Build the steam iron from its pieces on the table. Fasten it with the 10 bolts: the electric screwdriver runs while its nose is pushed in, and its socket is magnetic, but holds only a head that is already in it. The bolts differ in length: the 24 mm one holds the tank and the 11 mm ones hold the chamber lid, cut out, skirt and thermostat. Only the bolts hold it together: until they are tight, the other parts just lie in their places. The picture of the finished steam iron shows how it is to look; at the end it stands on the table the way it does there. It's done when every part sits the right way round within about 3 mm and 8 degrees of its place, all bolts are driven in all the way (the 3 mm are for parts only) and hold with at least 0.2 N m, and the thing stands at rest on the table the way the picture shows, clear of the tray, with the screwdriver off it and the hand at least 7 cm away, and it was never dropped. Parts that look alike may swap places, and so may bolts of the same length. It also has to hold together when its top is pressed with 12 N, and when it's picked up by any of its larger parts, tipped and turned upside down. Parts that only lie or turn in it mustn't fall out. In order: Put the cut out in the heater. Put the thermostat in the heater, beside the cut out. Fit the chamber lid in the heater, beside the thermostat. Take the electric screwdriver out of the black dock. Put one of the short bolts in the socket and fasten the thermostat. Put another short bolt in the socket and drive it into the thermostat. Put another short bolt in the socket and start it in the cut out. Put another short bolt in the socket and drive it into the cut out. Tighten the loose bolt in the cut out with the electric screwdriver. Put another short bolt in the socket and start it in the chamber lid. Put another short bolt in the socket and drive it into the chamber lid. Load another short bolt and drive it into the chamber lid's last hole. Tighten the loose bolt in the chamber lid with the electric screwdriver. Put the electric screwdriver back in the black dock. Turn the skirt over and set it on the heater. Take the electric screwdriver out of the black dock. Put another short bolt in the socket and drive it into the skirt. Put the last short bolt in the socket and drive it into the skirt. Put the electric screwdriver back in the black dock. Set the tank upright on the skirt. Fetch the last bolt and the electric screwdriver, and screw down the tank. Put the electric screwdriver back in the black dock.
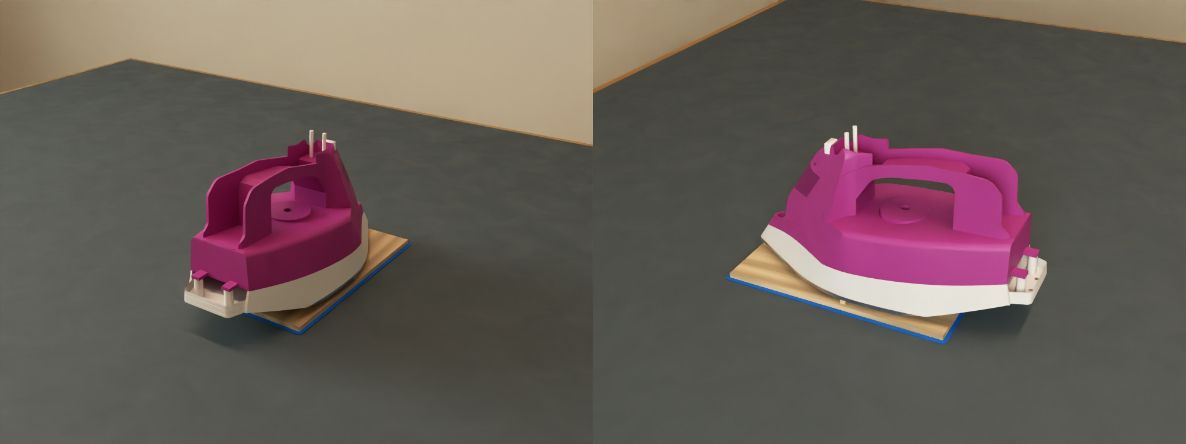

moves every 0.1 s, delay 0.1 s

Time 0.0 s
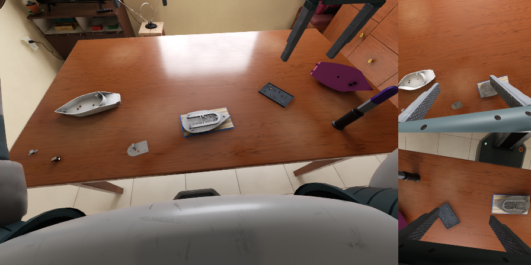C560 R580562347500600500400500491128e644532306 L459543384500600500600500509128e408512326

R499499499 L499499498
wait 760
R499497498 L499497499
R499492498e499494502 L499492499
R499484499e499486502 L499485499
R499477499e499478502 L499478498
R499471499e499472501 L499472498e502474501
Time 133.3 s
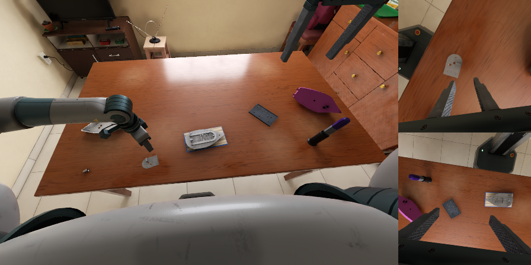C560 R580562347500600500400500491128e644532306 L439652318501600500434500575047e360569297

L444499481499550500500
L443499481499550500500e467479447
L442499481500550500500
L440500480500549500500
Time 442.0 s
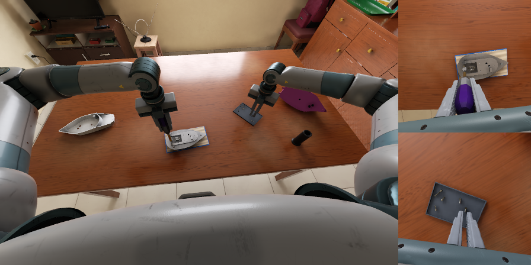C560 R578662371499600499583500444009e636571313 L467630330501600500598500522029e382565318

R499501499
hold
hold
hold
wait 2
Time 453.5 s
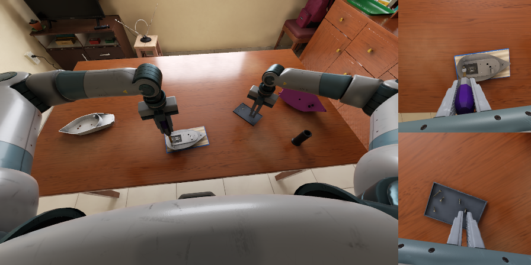C560 R578664371499600499583500444009e636572313 L467635330500600500598500522029e383568318

hold
hold
hold
hold
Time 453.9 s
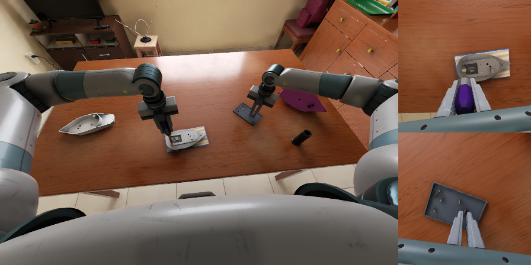C560 R578664372499600499583500444009e636572313 L467635330501600500598500522029e383569317

hold
hold
hold
hold
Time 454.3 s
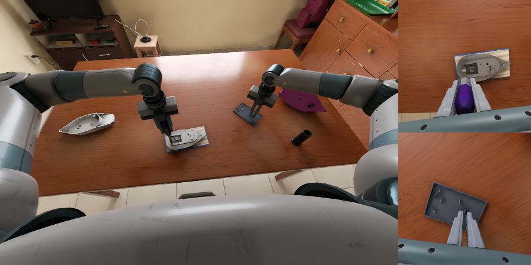C560 R578664372499600499583500444009e636572313 L467635330501600500598500522029e382569317

hold
hold
hold
hold
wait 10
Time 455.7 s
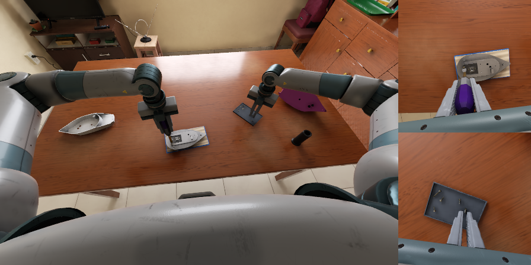C560 R578664372499600499583500444009e636572313 L467635330501600500598499522029e382569317

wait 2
L500501499
L500503499
L500505499
L499505499
hold
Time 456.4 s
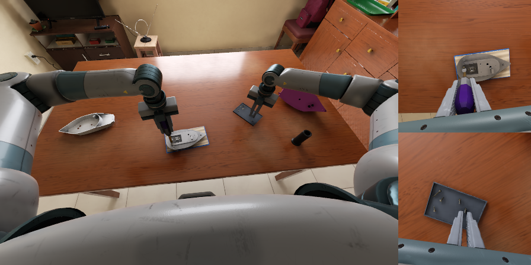C560 R578664372499600499583500444009e636572314 L467635330500600500598500522029e383569318

hold
L499503498
hold
hold
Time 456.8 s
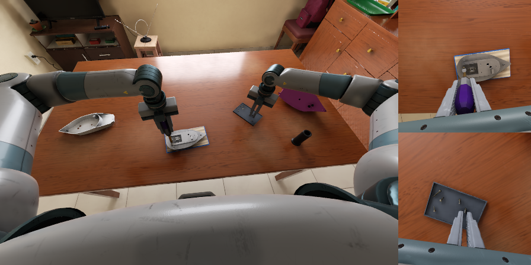C560 R578664372499600499583500444009e636572314 L467636330501600500598500522029e383569317

L499503499
hold
hold
hold
